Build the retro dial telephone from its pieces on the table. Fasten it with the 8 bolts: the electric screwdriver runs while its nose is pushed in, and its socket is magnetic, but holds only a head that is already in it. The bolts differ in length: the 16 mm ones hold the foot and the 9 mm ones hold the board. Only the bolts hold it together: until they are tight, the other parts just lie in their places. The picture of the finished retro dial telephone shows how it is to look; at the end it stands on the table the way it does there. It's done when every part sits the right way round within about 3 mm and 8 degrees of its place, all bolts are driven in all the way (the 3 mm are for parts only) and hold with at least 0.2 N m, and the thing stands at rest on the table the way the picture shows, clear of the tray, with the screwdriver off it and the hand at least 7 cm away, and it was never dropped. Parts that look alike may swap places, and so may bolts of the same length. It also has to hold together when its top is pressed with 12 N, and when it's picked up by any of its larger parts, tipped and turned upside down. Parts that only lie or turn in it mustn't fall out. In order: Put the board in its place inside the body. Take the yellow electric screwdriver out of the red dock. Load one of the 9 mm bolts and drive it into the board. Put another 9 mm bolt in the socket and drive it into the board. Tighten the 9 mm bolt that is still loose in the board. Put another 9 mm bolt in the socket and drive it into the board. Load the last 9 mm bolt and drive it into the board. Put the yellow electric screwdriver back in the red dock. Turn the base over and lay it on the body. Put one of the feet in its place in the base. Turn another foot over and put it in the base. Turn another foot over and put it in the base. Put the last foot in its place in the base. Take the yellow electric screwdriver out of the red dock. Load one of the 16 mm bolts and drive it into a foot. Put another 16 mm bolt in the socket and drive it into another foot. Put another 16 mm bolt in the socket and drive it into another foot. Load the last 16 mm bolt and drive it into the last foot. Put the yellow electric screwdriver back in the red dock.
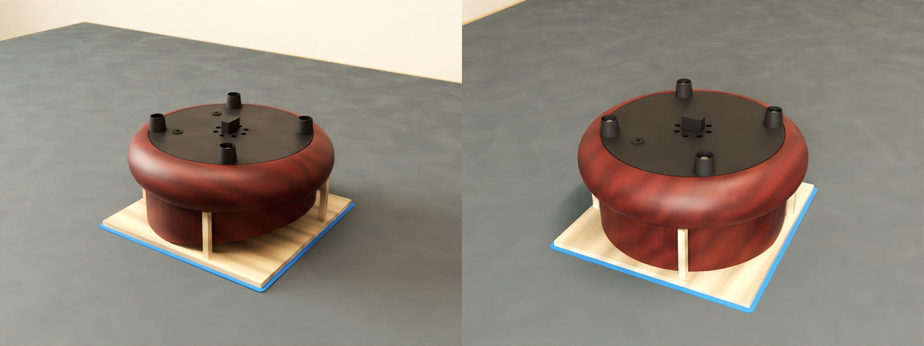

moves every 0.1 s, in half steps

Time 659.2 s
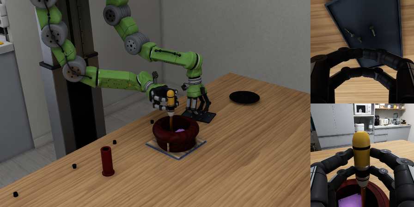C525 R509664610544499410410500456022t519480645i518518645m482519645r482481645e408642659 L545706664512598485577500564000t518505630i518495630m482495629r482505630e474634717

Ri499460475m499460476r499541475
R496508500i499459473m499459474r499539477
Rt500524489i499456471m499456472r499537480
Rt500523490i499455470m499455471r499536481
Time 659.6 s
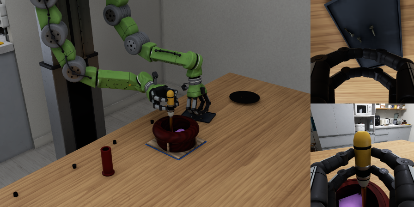C525 R510664610544499410410500456022t519481645i518519646m482520646r482482644e408642659 L545706664512598485577500564000t518505630i518495630m482495629r482505630e474634717

R496510498t500526488i499458473m499458474r499539478
Rt500527486i499460475m499460475r499541476
Ri499461476m499461476r499541475
Rt500528486i499461476m499461477r499541476
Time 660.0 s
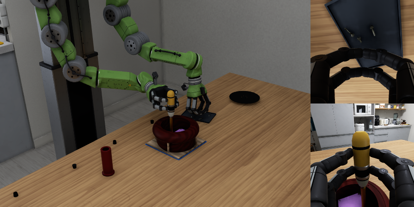C525 R509664610544499410410500456022t519480646i518518645m482518645r482480645e409642659 L545706664512598485577500564000t518505630i518495630m482495629r482505630e474634717

Ri499461476m499461477r499541476
Ri499461476m499461476r499541475
Ri499461476m499461476r499541475
Ri499461476m499461476r499541475
Ri499461476m499461477r499541476
Ri499461476m499461477r499541476
Ri499461476m499461476r499541475
Ri499461476r499541475
Rm499461477
Rm499461477
Rm499461477
Rm499461477
Rm499461477
Rm499461477
Rm499461477
Rm499461477
Rm499461477
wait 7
Ri500461477
hold
hold
hold
Rt500528485
hold
hold
hold
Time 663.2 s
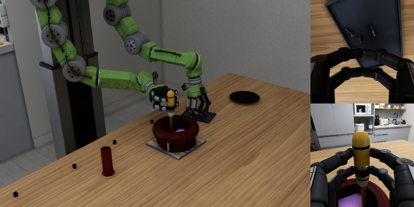C525 R509664610544499410410500456022t519480645i518518645m482519645r482480645e409642659 L545706664512598485577500564000t518505630i518495630m482495629r482505630e474634717

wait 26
Rt499528485
hold
hold
hold
R496508500
R496506500
R496502500
R496494498
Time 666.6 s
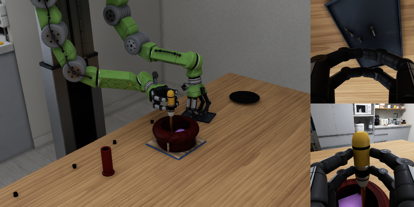C525 R509664610544500410410500456022t518480645i518518645m482519645r482480645e408642659 L545706664512598485577500564000t518505630i518495630m482495629r482505630e474634717

R496488498
R497476501
R499458502
R497446501i500461478
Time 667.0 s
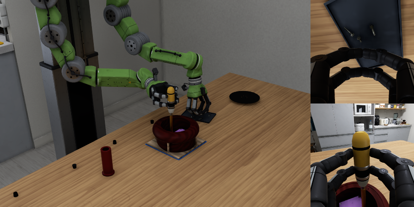C525 R510659610544500410410500456022t518480645i518518645m482519645r482480645e407642659 L545706664512598485577500564000t518505630i518495630m482495629r482505630e474634717

R497440503
R495442506503502497500
R495450511509502495500
R492466518517502492500
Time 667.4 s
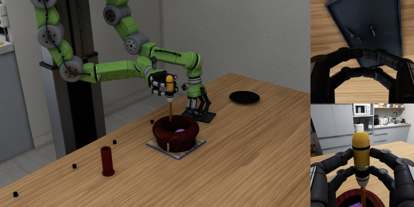C525 R509647611543503410410503457022t518480645i518518645m482519645r482481645e405642659 L545706664512598485577500564000t518505630i518495630m482495629r482505630e474634717

R487482525522502490500
R484496532527502488500
R482508536533504486500
R481516533533506486500
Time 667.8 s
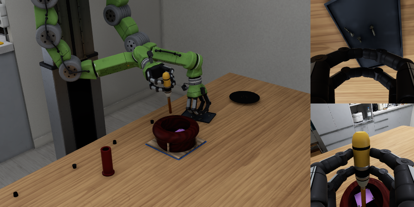C525 R506646617543515411410517460022t518480645i518518645m482519645r482481645e404641660 L545706664512598485577500564000t518505630i518495630m482495629r482505630e474634717

R482520531532508488500
R482522531532508488500
R482522531532508488500
R482524529534510489500
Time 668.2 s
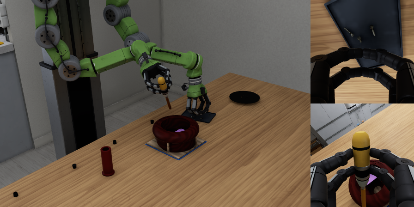C525 R502652625541535415411536472022t518480645i518518645m482519645r482481645e402641661 L545706664512598485577500564000t518505630i518495630m482495629r482505630e474634717

R485526528534512489500
R483528528532514488500
R480528524531514490500
R481528522533514491500r500541474
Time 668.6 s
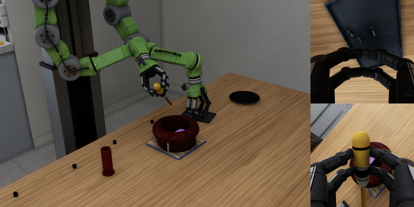C525 R499659631537551422413549491022t518480645i518518645m482519645r482481645e402641661 L545706664512598485577500564000t518505630i518495630m482495629r482505630e474634717

R483528523533516491500
R482528525530516492500
R480528526530516492500i500461477r500541475
R480528524532518492500
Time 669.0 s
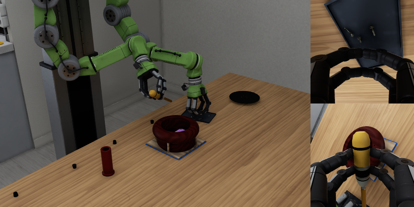C525 R495666637532566432417554513022t518480645i518518645m482519645r482481645e402641661 L545706664512598485577500564000t518505630i518495630m482495629r482505630e474634717

R479530521531520494500
R479530521528520495500
R481530522528520495500
R482532520528522495500
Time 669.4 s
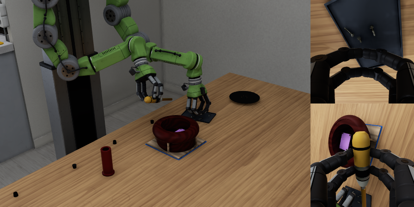C525 R491674642526579444424552538022t518480645i518518645m482519645r482481645e401641660 L545706664512598485577500564000t518505630i518495630m482495629r482505630e474634717

R479532517528522497500
R479532517529522500500
R479532517529522500500
R480532515527524499500
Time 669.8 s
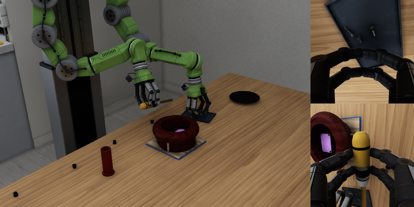C525 R488681646520588456431544558022t518480645i518518645m482519645r482481645e400641659 L545706664512598485577500564000t518505630i518495630m482495629r482505630e474634717

R480532515526524501500t501528486
R482530516526524501500
R484532517525526502500
R485534515524526504500t500528486
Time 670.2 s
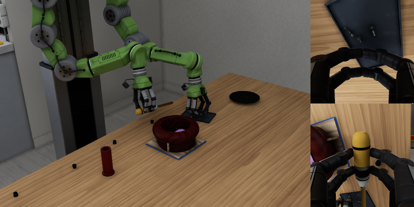C525 R483690650512596473446529579022t519481645i518519645m482519645r482481645e400640659 L545706664512598485577500564000t518505630i518495630m482495629r482505630e474634717

R485534513524526504500
R486536511524526504500
R486536511524524506500
R487534510521522507500
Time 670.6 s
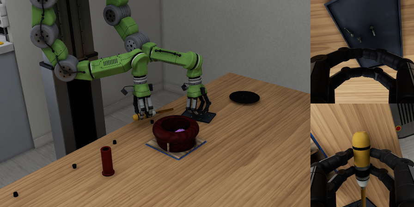C525 R480699653504599489462511592022t519480645i518518645m482519645r482481645e401641658 L545706664512598485577500564000t518505630i518495630m482495629r482505630e474634717

R489528506517520506500
R491520505512514503500
R495510502506510501500
R495504502
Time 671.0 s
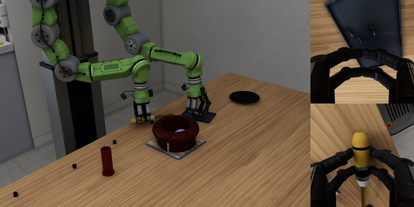C525 R479704654500600499473501596022t519480645i518518645m482519645r482481645e402641657 L545706664512598485577500564000t518505630i518495630m482495629r482505630e474634717

hold
hold
hold
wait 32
R492496499502500501500 L497500501
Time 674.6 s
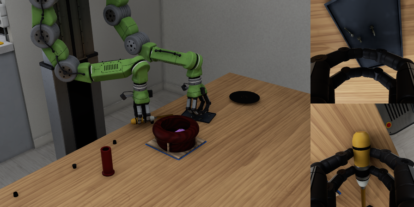C525 R479704655500600499474501596022t519480645i518518645m482519645r482481645e401641657 L545706664512598485577500564000t518505630i518495630m482495629r482505630e474634717

R481494494 L497506501
R481494494 L497512501
R488496497 L498518499
L497520501
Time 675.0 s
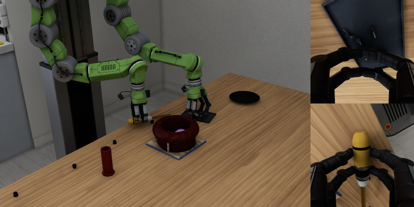C525 R476704654499600500474500596022t519480645i518518645m482519645r482481645e399641657 L545709664512598485577500564000t518505630i518495630m482495629r482505630e475635717

L497518503
L496512505
L492506508
L488506512
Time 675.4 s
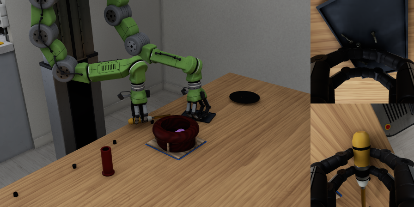C525 R476704653499600500474500596022t519480645i518518645m482519645r482481645e399641657 L544712665512598485577500564000t518505630i518495629m482495629r482505630e474635717

L487504514500502500500
L487504514
L487506514
Rm500460476 L487504514
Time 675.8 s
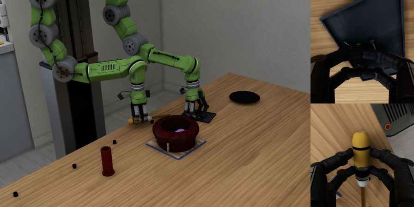C525 R476704653499600500474500596022t519480645i518518645m482519645r482481645e399641657 L542712667512598485578500563000t518505630i518495629m482495629r482505630e472636719

L487504514
L488504512
L489504510
L489504510
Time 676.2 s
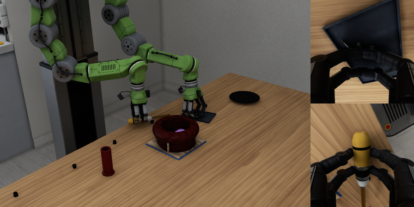C525 R476704653499600500474500596022t519480645i518518645m482519645r482481645e399641657 L541712669512598485578500563000t518505630i518495629m482495629r482505630e470636721

L491504509
L492504508
L493504506
L494502504
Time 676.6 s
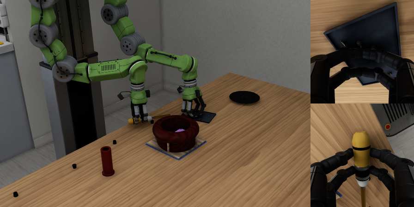C525 R476704653499600500474500596022t519480645i518518645m482519645r482481645e399641657 L540712670512598485578500563000t518505630i518495630m482495629r482505630e469636721

L494502504
L495500502
L497494501
L498484499
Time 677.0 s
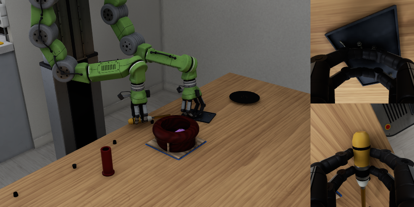C525 R476704653499600500474500596022t519480645i518518645m482519645r482481645e399641657 L539712671512598485578500563000t518505630i518495630m482495629r482505630e468636722

L500474496
L500472496
L500476500
L499484502
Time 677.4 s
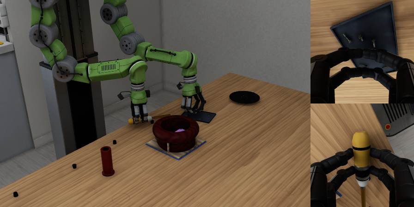C525 R476704653499600500474500596022t519480645i518518645m482519645r482481645e399641657 L539707670512598485578500563000t518505630i518495630m482495629r482505630e468635722

hold
hold
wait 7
Rt499527487
hold
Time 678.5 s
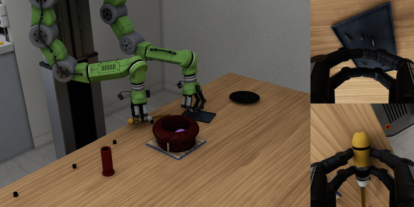C525 R476704653499600500474500596022t519480645i518518645m482519645r482481645e399641657 L540706670512598485578500563000t518505630i518495630m482495629r482505630e468635722

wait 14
Rt501528486
hold
hold
hold
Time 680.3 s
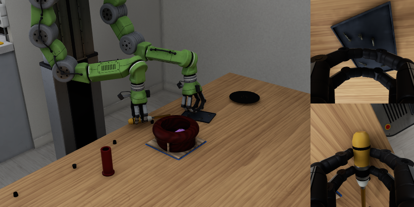C525 R476704653499600500474500596022t519480645i518518645m482519645r482481645e399641657 L540706670512598485578500563000t518505630i518495630m482495629r482505630e468635722

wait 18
Rt499527487
hold
hold
hold
hold
hold
hold
hold
hold
hold
hold
hold
hold
hold
hold
hold
hold
Rt501527487
hold
hold
hold
hold
hold
hold
hold
hold
hold
hold
hold
hold
hold
hold
hold
hold
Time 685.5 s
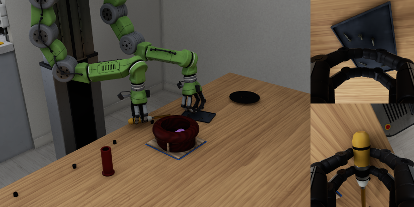C525 R476704653499600500474500596022t519480645i518518645m482519645r482481645e399641657 L540706670512598485578500563000t518505630i518495630m482495629r482505630e468635722

L497498501500496500500
L496498505505478504500t500496497i500508495m500507495r500492495
L493498510509458510500t500500499i500502499m500501499r500498499
L492498514510450511500t500508501i500493501m500493501r500507501
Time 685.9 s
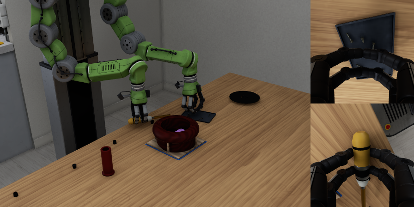C525 R476704654499600500474500596022t519480645i518518645m482519645r482481645e399641657 L539706672510599491562501578000t518507630i518494630m482494630r482506630e469634721

L492498512509452510500i500492501m500492501r500508501
L495498506506470507500
hold
Lm500499500
